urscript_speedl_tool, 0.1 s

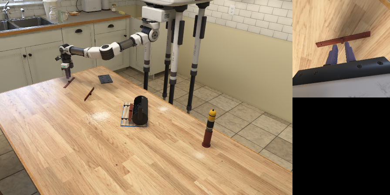R -580 834 1749, 0 100 0, 13 0 99, 21. Base. Camera 891, 2 50 87, 100 -4 0

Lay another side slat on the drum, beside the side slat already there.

speedl(in_tool([0.000, 0.009, 0.070, 0.00, 0.00, 0.00]), a=5)
rq_move(206)
set_base([0.000, 0.000, 0.00])
